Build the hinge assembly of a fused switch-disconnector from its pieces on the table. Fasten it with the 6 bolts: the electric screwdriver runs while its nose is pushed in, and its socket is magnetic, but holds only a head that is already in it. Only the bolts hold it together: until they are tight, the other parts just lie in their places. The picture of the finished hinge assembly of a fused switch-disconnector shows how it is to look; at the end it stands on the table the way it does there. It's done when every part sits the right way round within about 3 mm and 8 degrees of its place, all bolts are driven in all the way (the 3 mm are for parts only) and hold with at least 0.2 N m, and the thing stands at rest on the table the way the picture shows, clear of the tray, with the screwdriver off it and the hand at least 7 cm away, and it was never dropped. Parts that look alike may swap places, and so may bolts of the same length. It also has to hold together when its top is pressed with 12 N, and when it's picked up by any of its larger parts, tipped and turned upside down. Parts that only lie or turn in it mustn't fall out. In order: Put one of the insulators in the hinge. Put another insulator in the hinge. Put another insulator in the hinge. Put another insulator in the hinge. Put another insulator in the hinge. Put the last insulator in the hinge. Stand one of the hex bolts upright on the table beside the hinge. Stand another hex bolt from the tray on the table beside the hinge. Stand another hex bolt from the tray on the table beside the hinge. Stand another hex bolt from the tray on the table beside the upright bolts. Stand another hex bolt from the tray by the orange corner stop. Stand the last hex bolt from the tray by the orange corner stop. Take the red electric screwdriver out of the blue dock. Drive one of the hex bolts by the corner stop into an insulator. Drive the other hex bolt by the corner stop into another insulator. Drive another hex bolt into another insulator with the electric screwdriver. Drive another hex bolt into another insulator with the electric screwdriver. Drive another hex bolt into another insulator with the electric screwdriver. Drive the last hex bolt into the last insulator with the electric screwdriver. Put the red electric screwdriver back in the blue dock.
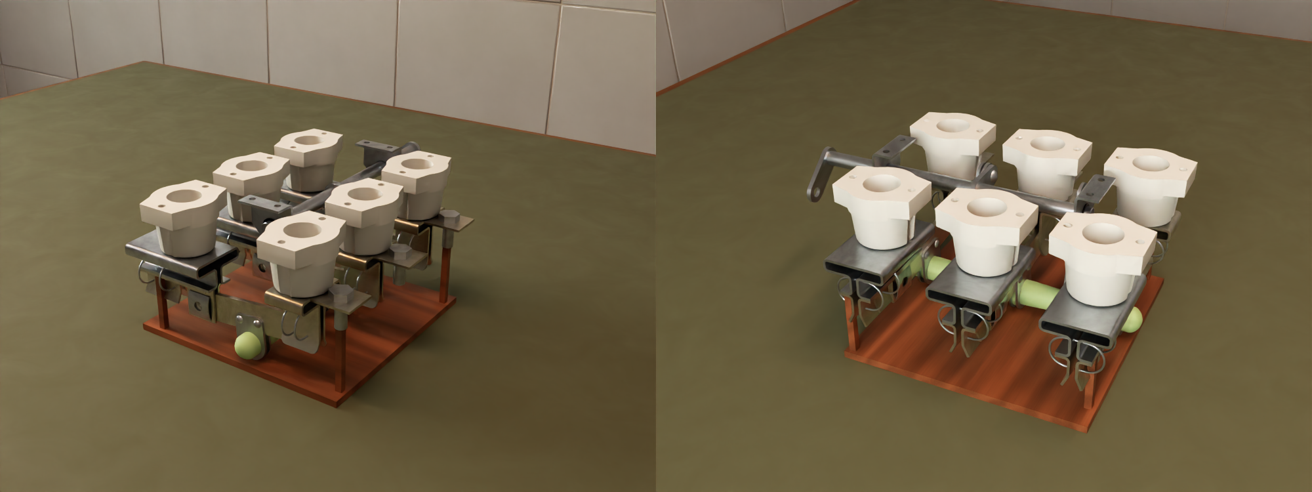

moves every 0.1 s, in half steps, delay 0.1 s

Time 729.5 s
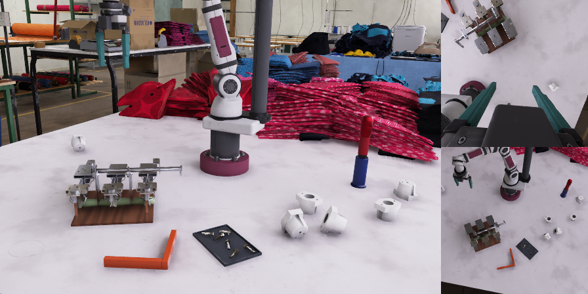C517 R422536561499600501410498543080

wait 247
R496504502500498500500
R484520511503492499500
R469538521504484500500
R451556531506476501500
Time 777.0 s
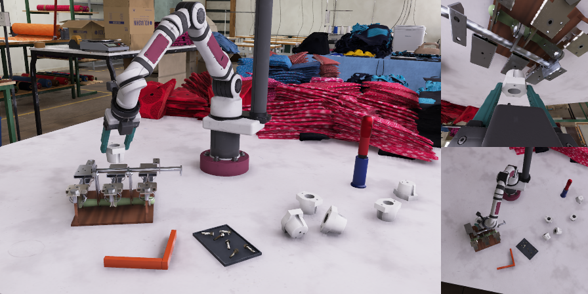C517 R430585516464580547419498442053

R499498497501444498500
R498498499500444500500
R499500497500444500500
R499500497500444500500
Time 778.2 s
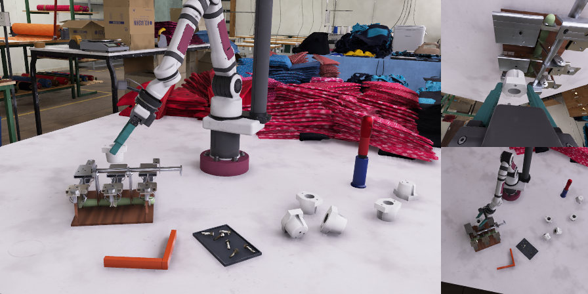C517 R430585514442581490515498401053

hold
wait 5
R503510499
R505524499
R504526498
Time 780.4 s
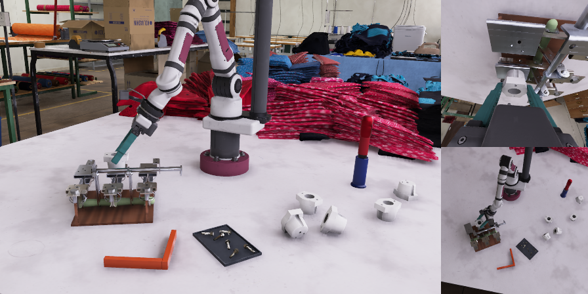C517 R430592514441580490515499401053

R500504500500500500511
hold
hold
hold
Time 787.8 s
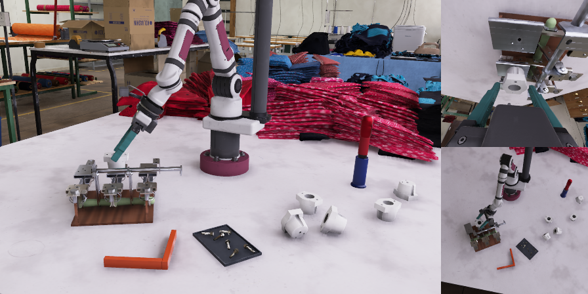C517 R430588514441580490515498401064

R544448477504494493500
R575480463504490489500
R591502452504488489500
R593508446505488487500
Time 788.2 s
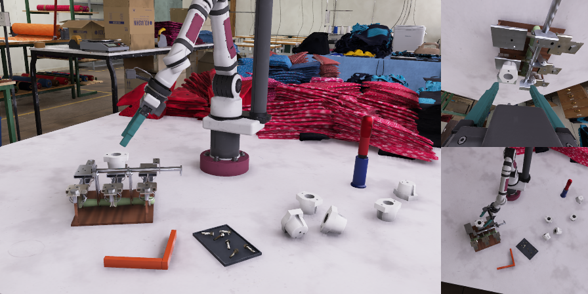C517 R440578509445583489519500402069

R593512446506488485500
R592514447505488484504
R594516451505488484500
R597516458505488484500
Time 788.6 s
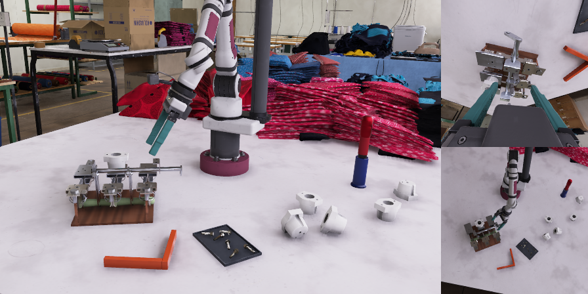C517 R460580498453588489527502404073

R600516464505488484500
R604516469505488484504
R606518474506488485500
R605520481506488485503
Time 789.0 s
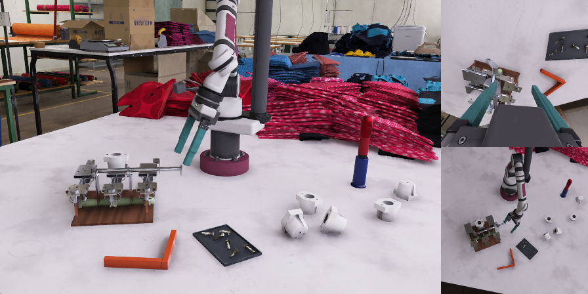C517 R481583490463592489535503406077

R603522487505488484500
R605522492505488484500
R605520500505488484500
R606520505505488484500
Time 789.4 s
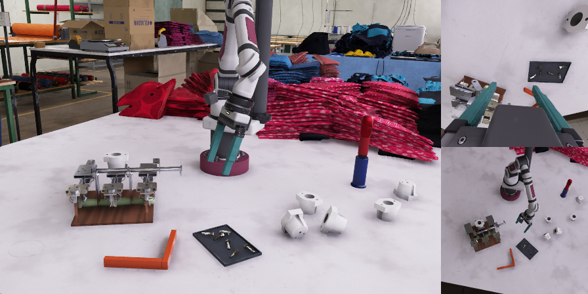C517 R504587487472596490543503410080

R606520509505488484500
R605522516506488485500
R603522522507488484500
R600524527507488484500
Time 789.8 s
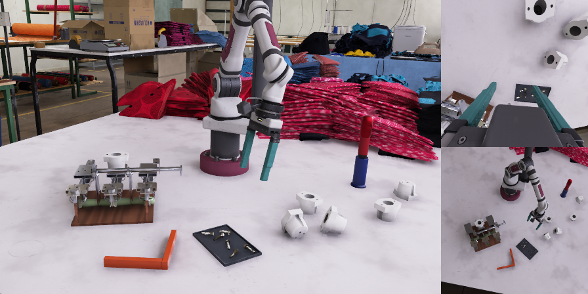C517 R526591489482598492551502414080

R599524529505488484500
R599524529505488484500
R596526527505490487500
R591526524505490487500
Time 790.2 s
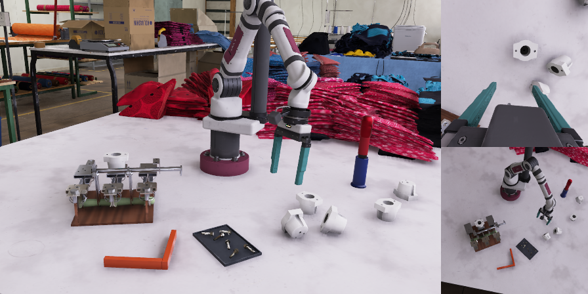C517 R548596494493600495559500419080

R574522521504492489500
R551516516503496490500
R527510509503498495500
R511506504
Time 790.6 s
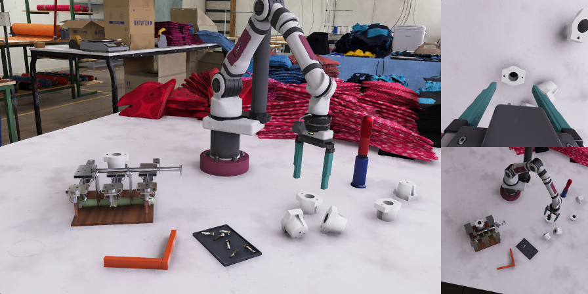C517 R564601499499600498563499423080

R502502501
hold
hold
R500500500
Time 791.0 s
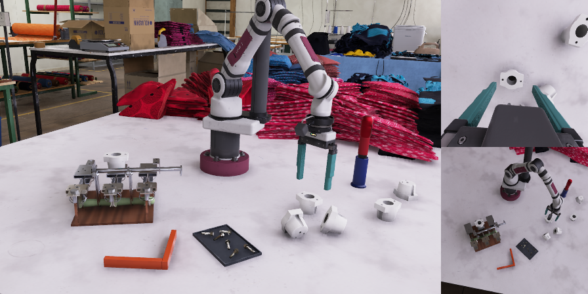C517 R565601499500600499564499423080

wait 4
R499506502
R495522504
R494536506
R496544507
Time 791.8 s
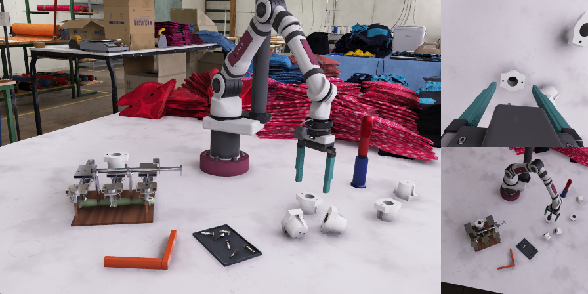C517 R564605500500600499564499423080

R497546505
R499538502498500499500
R500526500
R500512500
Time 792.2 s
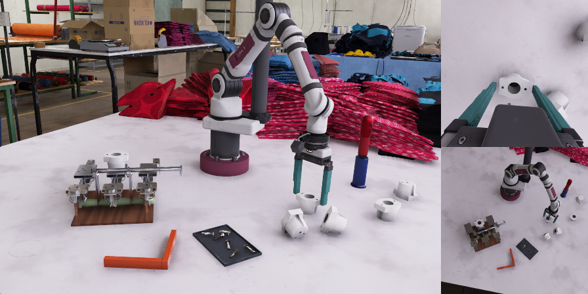C517 R564613501500600498564498423080

hold
hold
R500500500500500500471
hold
hold
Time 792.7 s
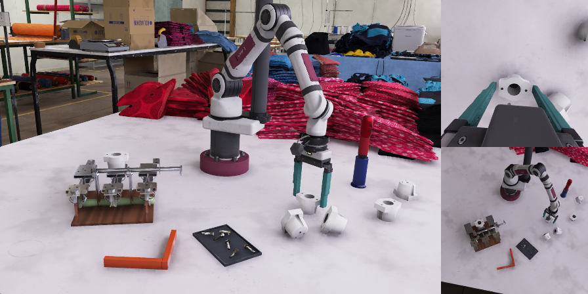C517 R564614500501600498564498423074

hold
hold
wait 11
R498488499
R494464499500502500500
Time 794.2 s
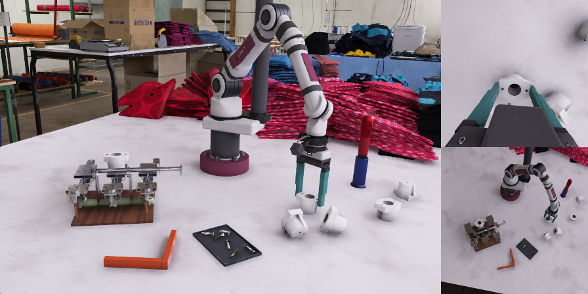C517 R564614500501600498564498423063

R478446494500508500500
R449442484502520501500
R425444477502532501500
R412452471501538503500
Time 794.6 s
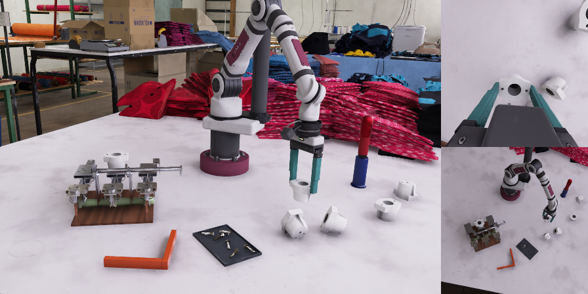C517 R556603498501600498555498417063

R408458466501540503500
R410460460501540503500
R408462459499542502500
R403464463499542502500
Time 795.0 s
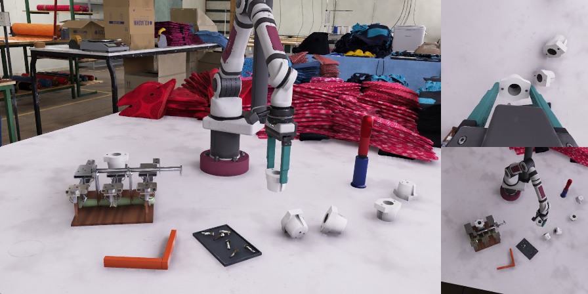C517 R537594491501600499528498404063

R399464470501542503500
R396466475501542503500
R395468482501544503500
R392470490501544503500
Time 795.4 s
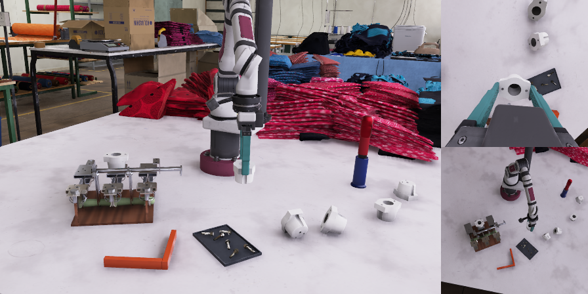C517 R515586485501600498497498400063

R394470495500542504500
R398472500500542504500
R400472504501542503500
R398472511501542503500
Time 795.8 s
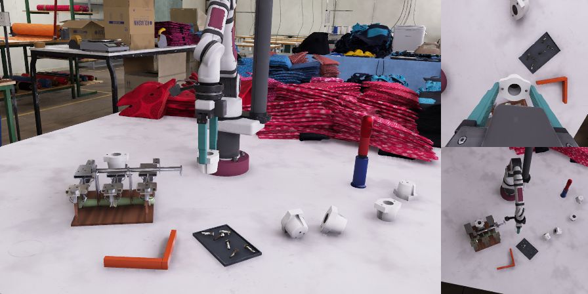C517 R490579485500600499463499407063

R396472518501542503500
R396476522501542503500
R397480525501542503500
R396480527502542501500
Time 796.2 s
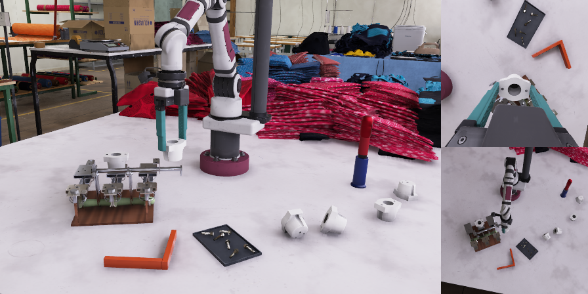C517 R471574489499600499439498421063

R396482527502542501500
R394484526501540503500
R392484524501538503500
R394486530501538503500
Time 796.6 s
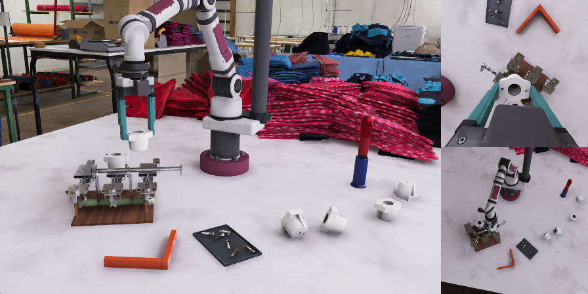C517 R446570496499600499416499446063

R397488536501538503500
R399490540501536503500
R400494543501536503500
R402500547501534503500
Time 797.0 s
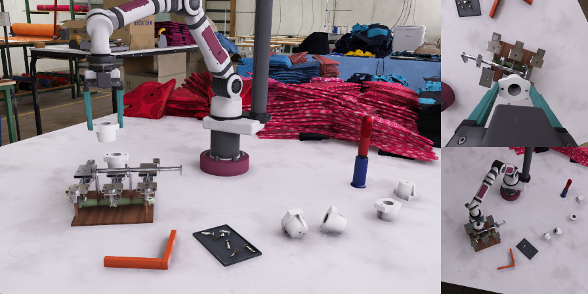C517 R427567503499600500406499467063

R416514543501530503500
R441538533499520502500
R467556520499512502500
R487568511
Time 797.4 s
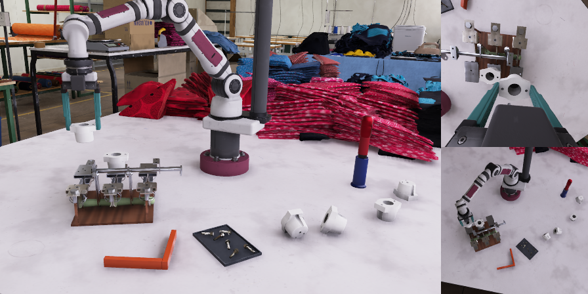C517 R412573511499600500401499485063

R495566504
R499554502
R499536502
R499516502
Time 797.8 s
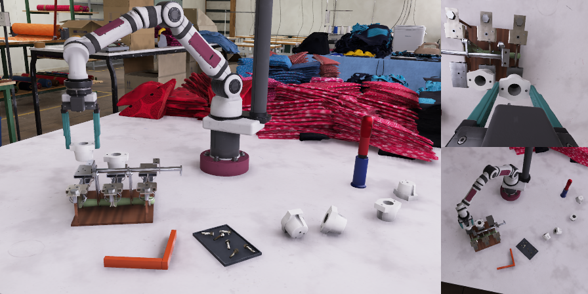C517 R411586512498600500401498487063

hold
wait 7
R501506498
R501518498500498500500
R503524499
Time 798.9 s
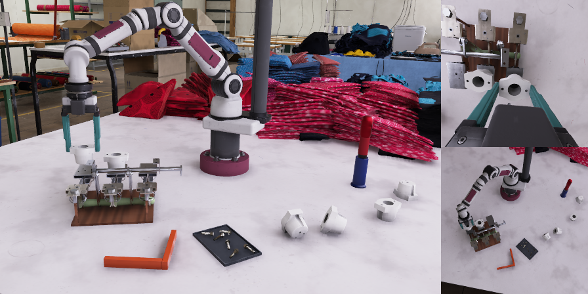C517 R411587512498600500401498487063

R500522500
R500516500
R500512500
R500510500
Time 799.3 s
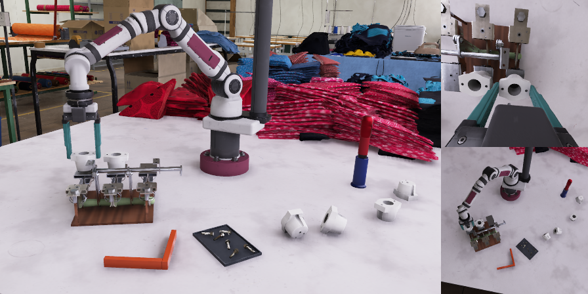C517 R411592512498600500401498486063

hold
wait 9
R497506501
hold
hold
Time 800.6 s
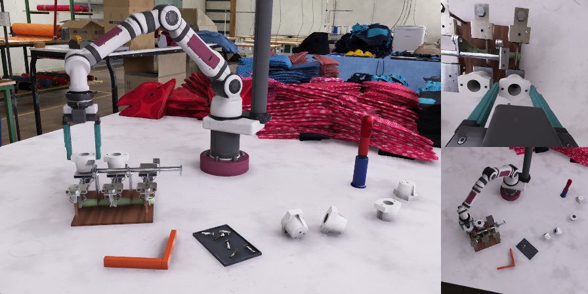C517 R411592512498600500401498486063

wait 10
R497496501
R497480501
R499470502
R502470501
